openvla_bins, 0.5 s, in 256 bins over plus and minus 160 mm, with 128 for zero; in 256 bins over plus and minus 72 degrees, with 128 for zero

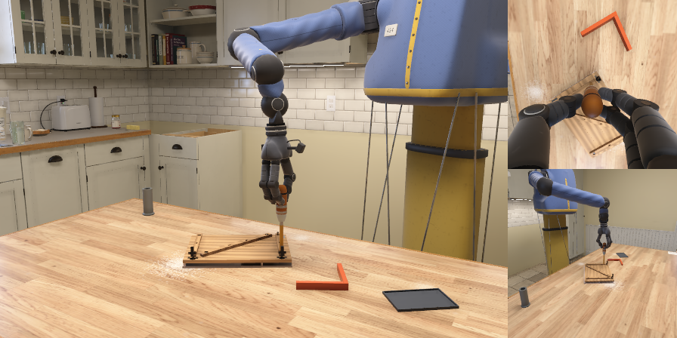R 75 81 1315, 6 99 13, -57 14 -81, 18, tips 0 -25 175, 15 18 176, -15 13 176. Base. Camera 523, 0 -98 -19

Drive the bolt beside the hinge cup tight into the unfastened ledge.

127 129 128 128 128 128 5 128 128 128 128 128 128 128 128 128 128 128 128
